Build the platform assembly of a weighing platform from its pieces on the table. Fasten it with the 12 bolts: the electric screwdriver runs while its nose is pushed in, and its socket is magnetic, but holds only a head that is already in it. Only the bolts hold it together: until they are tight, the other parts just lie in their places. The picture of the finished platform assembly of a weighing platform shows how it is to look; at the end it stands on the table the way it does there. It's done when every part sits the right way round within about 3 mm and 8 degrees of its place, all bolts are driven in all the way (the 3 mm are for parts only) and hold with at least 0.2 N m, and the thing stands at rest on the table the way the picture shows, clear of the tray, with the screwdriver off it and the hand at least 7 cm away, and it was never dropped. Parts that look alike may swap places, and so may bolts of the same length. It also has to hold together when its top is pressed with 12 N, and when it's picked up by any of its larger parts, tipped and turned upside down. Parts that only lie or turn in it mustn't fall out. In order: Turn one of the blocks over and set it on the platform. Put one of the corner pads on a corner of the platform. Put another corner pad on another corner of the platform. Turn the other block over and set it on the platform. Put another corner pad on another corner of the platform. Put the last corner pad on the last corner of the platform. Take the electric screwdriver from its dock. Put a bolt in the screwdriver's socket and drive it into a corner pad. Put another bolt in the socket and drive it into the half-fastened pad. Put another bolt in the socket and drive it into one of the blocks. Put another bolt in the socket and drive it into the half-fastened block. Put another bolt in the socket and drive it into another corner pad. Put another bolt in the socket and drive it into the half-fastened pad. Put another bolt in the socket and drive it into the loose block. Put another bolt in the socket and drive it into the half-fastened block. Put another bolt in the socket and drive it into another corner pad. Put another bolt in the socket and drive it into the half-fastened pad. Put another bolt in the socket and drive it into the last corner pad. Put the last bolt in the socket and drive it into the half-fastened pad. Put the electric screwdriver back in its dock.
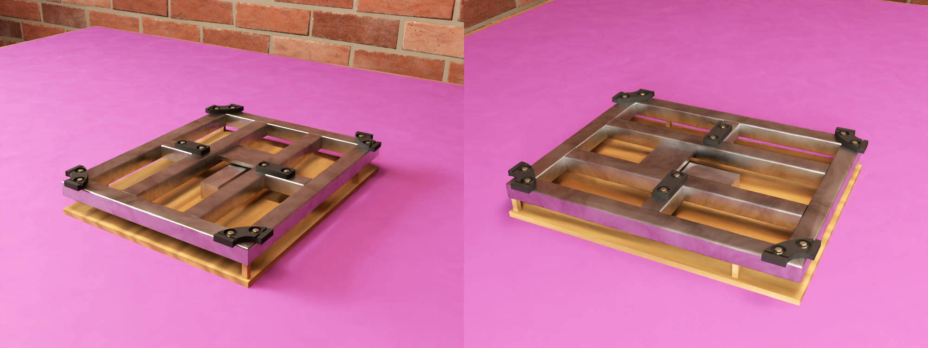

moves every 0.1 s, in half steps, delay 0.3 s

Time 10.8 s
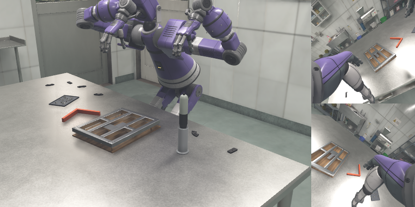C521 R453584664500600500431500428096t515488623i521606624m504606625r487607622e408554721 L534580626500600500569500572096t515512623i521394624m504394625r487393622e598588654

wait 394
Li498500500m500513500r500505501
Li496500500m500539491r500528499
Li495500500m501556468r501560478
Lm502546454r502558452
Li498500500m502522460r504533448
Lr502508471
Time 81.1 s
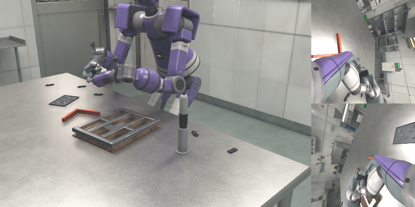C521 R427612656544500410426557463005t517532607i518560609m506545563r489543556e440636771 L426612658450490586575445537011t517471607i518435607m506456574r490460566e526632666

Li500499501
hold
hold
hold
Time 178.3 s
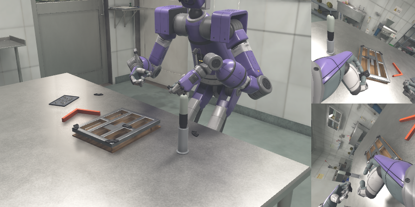C521 R493614638572500431435533432011t517528606i517566608m507543574r490541566e497634755 L518619611431556545540478589005t517468607i518440609m507455563r490457556e624625632

L445494559528512528500
L451498551528510526500
L459502543528508526500
L466504532524506522500
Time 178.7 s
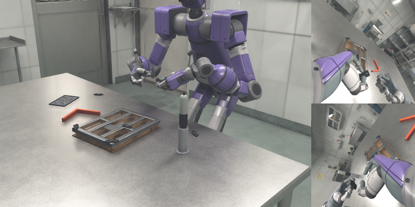C521 R493614638572500431435533432011t517528606i517566608m507543574r490541566e497634755 L506615624427533559553472580005t517468607i518440609m507455563r490457556e615632639

L474504526518504516500
L480502518512504508500
L490502510506502504500
hold
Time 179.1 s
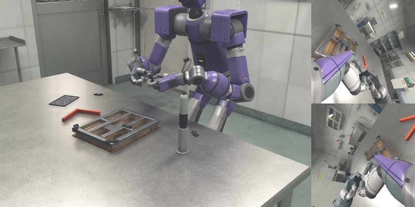C521 R493614639572500431435533432011t517528606i517566608m507543574r490541566e497634755 L496614635428505569564467569005t517468607i518440609m507455563r490457556e609636647

hold
hold
hold
hold
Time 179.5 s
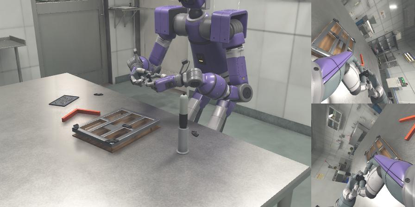C521 R493614639572500431435533432011t517528606i517566608m507543574r490541566e497634755 L494614637428500570566466567005t517468607i518440609m507455563r490457556e607637649

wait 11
R502500500
R504502496496502498500
R506502494494504496500
R508502492494504496500
R508500492494502496500
R506500494
R506500496
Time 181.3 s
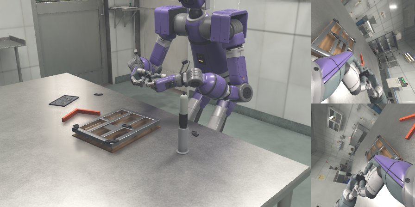C521 R494614638571498430434533432011t517528606i517566608m507543574r490541566e499635755 L494614637428500570566466567005t517468607i518440609m507455563r490457556e608637649

R506500496
R506500494
R504500494
R504500496
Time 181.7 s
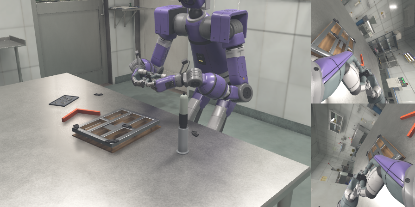C521 R495614636571495429434532432011t517528606i517566608m507543574r490541566e501635754 L494614637428500570566466567005t517468607i518440609m507455563r490457556e608637649

hold
R500500500 L500500500
hold
hold
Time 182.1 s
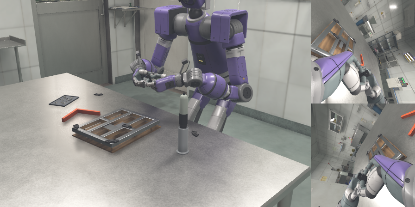C521 R496614635571495429434532432011t517528606i517565608m507543574r490541566e502636753 L494614637428500570566466567005t517468607i518440608m507455563r490457556e608637649

hold
Ri500501500
hold
Rt500502500i500499500
Rt500505500i500495500
hold
Ri500495500
Rt500497500i500495500
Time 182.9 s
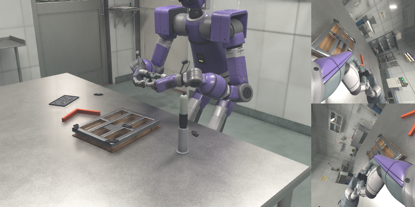C521 R496614635571495429434532432010t517529606i517565608m507543574r490541566e502636753 L494614637428500570566466567005t517468607i518440608m507455563r490457556e608637649

Ri500499500
Rt500500499i500498499
Rt501504498i501497498m500500497r500500497
Rt501506497i501495497 Lt500496498i501505498
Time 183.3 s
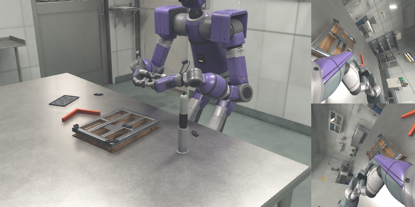C521 R496614635571495429434532432005t517532607i518561608m507543574r490541566e502636753 L494614636428500570566466567005t517468607i518440608m507455563r490457556e608637649

Rm500500497r500500497 Lt500499499i500501499
Rt500506498i501493497m500500497r500500497 Lt500501500i500499500
Rm500500497 Lt500502500i500498500
Rm500500497r500500497 Lt500503500i500497500
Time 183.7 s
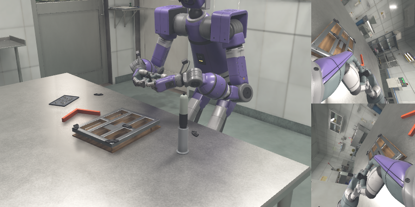C521 R496614635571495429434532432005t518532606i518560608m507543571r490541563e501636753 L494614637428500570566466567005t517468607i518440609m507455563r490457556e608637649

Rm500500497r500501497 Lt500503500i500497500
Rm500500497 Lt500506500i499491500m500501503r500501502
Rm500500497r500501497 Lt500504500i499491500m500501506r500502506
Rm500500497 Li499492499r500502508
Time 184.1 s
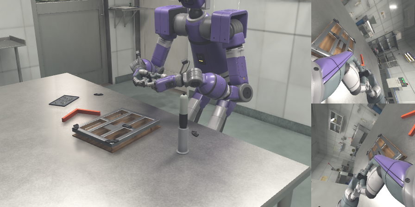C521 R496614635571495429434532432005t518532607i518560608m507543568r490541560e502636753 L494614637428500570566466567009t517471607i518438608m507455563r490457556e608637649

Rm500501498r500501498 Li499497499m500500506r500502506
Li500501500m500500506r500501504
Rm500502499 Li500503500
L504500498r500500502
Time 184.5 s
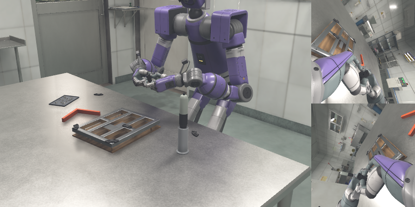C521 R496614635571495429434532432005t518532607i518560608m507543564r490542556e502636753 L494614637428500570566466567017t517475607i517429608m507456569r490459562e608637649

L514500488
L526500476
L540502463
Rt500506496 L545502455
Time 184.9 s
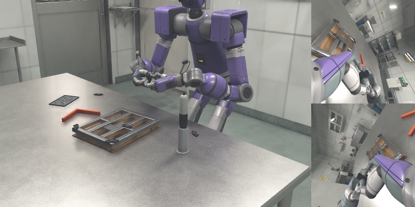C521 R496614635571495429434532432006t518532607i518560608m507545563r490543556e502636753 L495614636428500570566466567016t517475607i517431607m507456574r490460565e608637649

L543500457
L536500466
L518500482
hold
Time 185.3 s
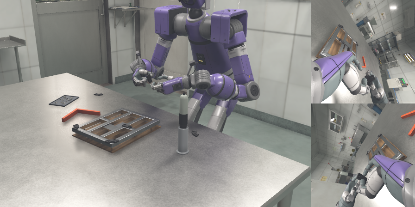C521 R496614635571495429434532432006t518532607i518560608m507545563r490543556e502636753 L502614629428500570565466567016t517475607i517431607m507456574r490460566e615635645

R500500500
L500500500
hold
hold
hold
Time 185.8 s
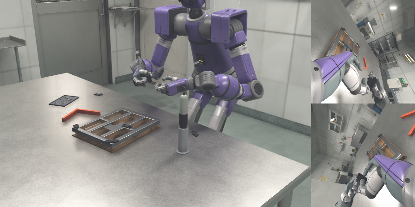C521 R496614635571495429434532432006t518532607i518560608m507545563r490543556e502636753 L507614624428500570566466567016t517475607i517431607m507456574r490460566e619633644

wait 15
L502500500
R492502492502500504500 L506504492498502498500
R484506486506498510500 L514508482494502496500
R478508480512494518500 L520508474492506494500
R474506478518492524500 L524512470488510490500
R468508472520492528500 L528514464480512486500
R464510466520492532500 L533516458474514484500
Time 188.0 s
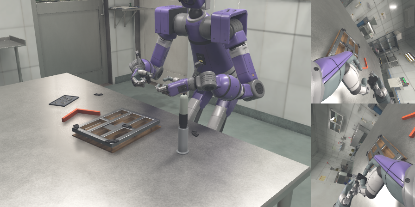C521 R494615634571499430434531432006t518532607i518560608m507545563r490543556e499636751 L508615623429502570566467568016t517475607i517431607m507456574r490460566e620632642

R459512463522492532500 L535516452470518480500
R457514463522492532500 L533516452466520478500
R457514463522492532500 L533516452462522479500
R459514463520492532500 L533516456462522481500
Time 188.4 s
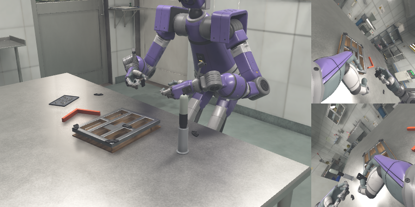C521 R488618628573523436432527432006t518532607i518560608m507545563r490543556e487631743 L515619615436519575569470566016t517475607i517431607m507456574r490460566e623626633

R457514463520492534500 L535516456462522481500
R457514463520492532500 L535516456462522481500
R459514461520492532500 L535516456460522483500
R461516461520492534500 L535516456458522485500
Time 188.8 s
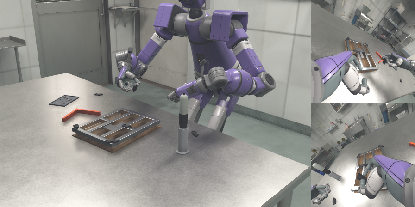C521 R478622620568550446430522432006t518532607i518560608m507545563r490543556e476624731 L523623604453548574575477562016t517475607i517431607m507456574r490460566e625617622

R461516463520492532500 L533520460460522485500
R459516461520492532500 L533522460458522485500
R459518461520492534500 L531528462458522487500
R463520460518492534500 L530532464458522489500
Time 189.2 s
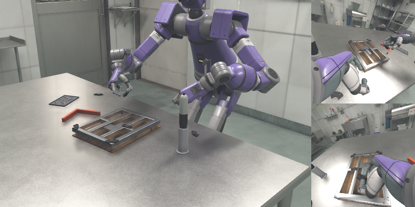C521 R470626613559570458430517430006t518532607i518560608m507545563r490543556e470616719 L530627595470571564581483556016t517475607i517431607m507456574r490460566e626610615

R465522462518492534500 L528538470458522491500
R468524464518492534500 L524544474458522491500
R474526470518492534500 L518548482462520493500
R478530474518492534500 L514548486468516494500
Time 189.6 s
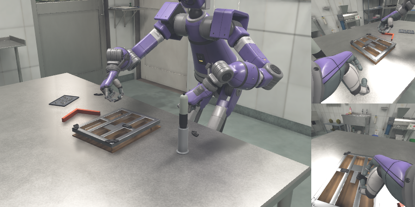C521 R460631604539589476432510427006t518532607i518560608m507545563r490543556e467608706 L538635585489591539589492545016t517475607i517431607m507456574r490460566e628605613

R484530478516492532500 L510546492474512496500
R488530482516492530500 L506544496480510498500
R492530488512494524500 L504538498486508498500
R496530492508496516500 L502534498490504498500
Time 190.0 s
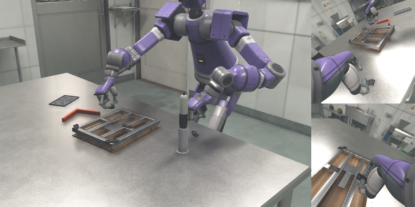C521 R453637599520597490435505424006t518532607i518560608m507545563r490543556e469601695 L543644580498599515594497533016t517475607i517431607m507456574r490460566e632605615

R498530496 L500530500
R500524500 L498526502
R500516500 L500516500
R500506500 L500504500
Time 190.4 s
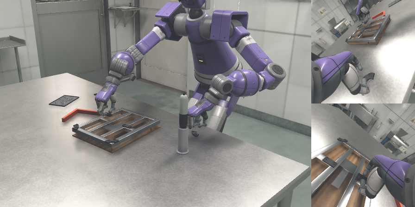C521 R450644596500600502438501421006t518532607i518560608m507545563r490543556e473599689 L544654578500600500596500527016t517475607i517431607m507456574r490460566e633607618

hold
hold
hold
L500500500
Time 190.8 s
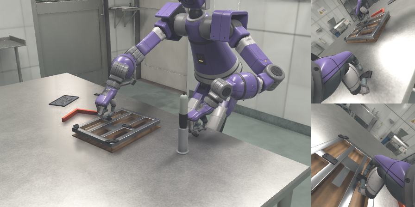C521 R449648596499600502439501421006t518532607i518560608m507545563r490543556e474600689 L544657578500600500596500527016t517475607i517431607m507456574r490460566e632609618

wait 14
Rt499506496
hold
Ri501493497
hold
hold
Rt501505497
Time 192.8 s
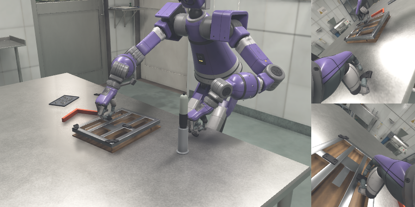C521 R449648596499600502438501421006t517532606i518560608m507545563r490543556e474601689 L544657578500600500596500527016t517475607i517431607m507456574r490460566e632608618

hold
hold
hold
hold
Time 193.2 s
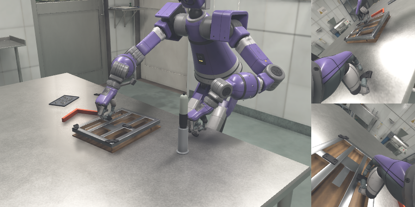C521 R449648596499600502438501421005t516533606i518561609m507545563r490543556e474601689 L544657578500600500596500527016t517475607i517431607m507456574r490460566e632608618

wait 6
Rt500505497
hold
Ri502492496
hold
hold
hold
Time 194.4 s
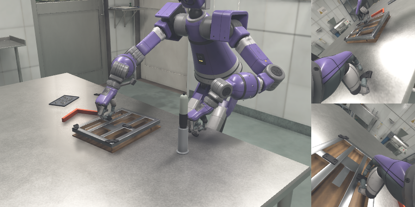C521 R449648596499600502438501421005t517533606i518561609m507545563r490543556e474601689 L544657578500600500596500527016t517475607i517431607m507456574r490460566e632608618

L500504500
R500502500496500498500 L498512500500502500500
R500504502492500496500 L498518502
R498504502492502494500 L500516502
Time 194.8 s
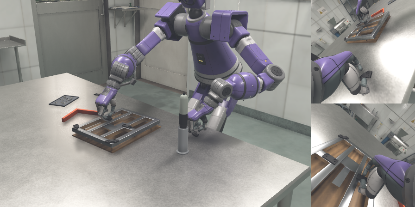C521 R449648596499600502438501421005t517533606i519560609m507545563r490543556e474601689 L544657578500600500596500527016t517475607i517431607m507456574r490460566e632608618

R498502500494502494500 L500510502
R500506500
R500508500
R500506500
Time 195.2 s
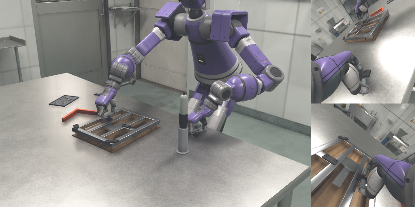C521 R449648596502600497438499422005t517533606i519560609m507545563r490543556e473602691 L544660578500600500597500526016t517475607i517431607m507456574r490460566e632610619

R500504500 Lt500499500i500500501
R500504500 Li500501501
L500502500t500496500i500505501
R500504500 Lt500496499
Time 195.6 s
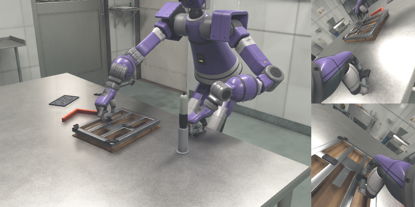C521 R449649596503600496438499422005t517533606i519560609m507545563r490543556e474603692 L544660578500600500597500526016t517475607i517432607m507456574r490460566e632610619

Lt500496500i501505500
Rt501505498 Li501505500
Lt500498500i501505500
Lt500498500i500505500
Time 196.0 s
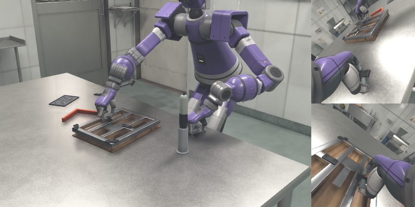C521 R450649596503600496438499422005t517533606i519560609m507545563r490543556e474603692 L544660578500600500597500526013t517473607i517434608m507456574r490460566e632610619

Lt500497500i500505501
Lt500500499i500501499
Lt501497498i501502498m500500498r500499498
Lt501495497i501504497m500500497r500500497
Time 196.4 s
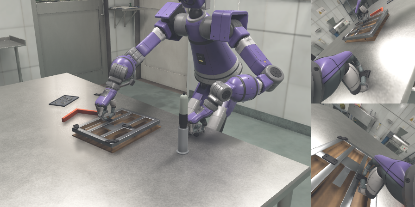C521 R450650596503600496438499422005t517533606i519560609m507545563r490543556e474603692 L544660579500600500597500526006t517469607i518440608m507456574r490460566e632610619

Li501505498m500500497r500500497
Lt500495498i501507498m500500497r500500497
Lm500500497r500500497
Lt500495497i501507497m500500497r500500497
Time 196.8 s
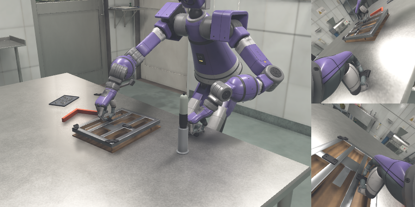C521 R450650596503600496438499422006t518532607i519560608m507545563r490543556e474603692 L544661578500600500597500526005t518468606i519440607m507456572r490460564e632610619

Lm500500497r500499497
Lm500500497r500499497
Lm500500497r500499497
Lm500500497r500499498
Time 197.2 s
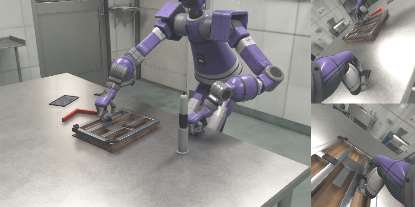C521 R449650596503600496438499422006t518532607i519560608m507545563r490543556e474603692 L544660578500600500597500526005t518468607i519440608m507456569r490460561e632610619

hold
Lm500499498r500499499
Lr500499499
hold
